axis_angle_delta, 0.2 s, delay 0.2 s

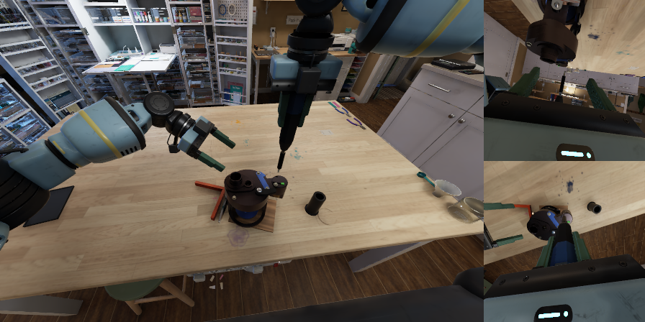R 503 -152 353, 0 0 -100, -12 -99 0, 32. L 547 0 223, -30 -77 -56, 93 -36 0, 90. Base. Head -6 45. Camera 199 -9 543, 70 -8 -71, -11 -99 0

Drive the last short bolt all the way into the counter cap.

right position: -0.1 0.1 -0.9; rotation: 0.74 0.44 -0.50 0.1; gripper: 0.1
left position: 0.0 0.0 0.0; rotation: 0.66 -0.40 0.64 0.1
